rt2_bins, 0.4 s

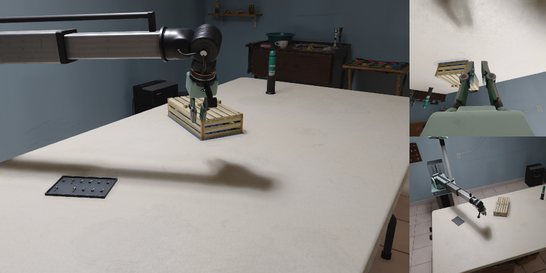R 807 440 132, -31 27 -91, -61 -79 -2, 15. Base. Camera 1403 -390 449, -53 77 -35, 82 57 -1

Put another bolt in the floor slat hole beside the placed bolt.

0 110 98 125 107 102 122 224 128 128 128
